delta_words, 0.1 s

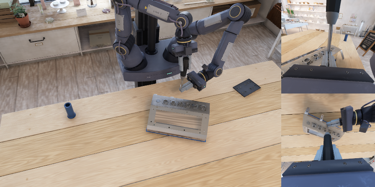R 211 765 852, 11 93 -35, 95 0 30, 28. L 218 933 864, -85 18 -50, -51 0 86, 2. Base. Camera 1092, 0 75 67, 100 1 0

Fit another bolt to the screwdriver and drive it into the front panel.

R right 0 tipaway 0 close 28 L near 1 tipaway 0 open 7 B500500500
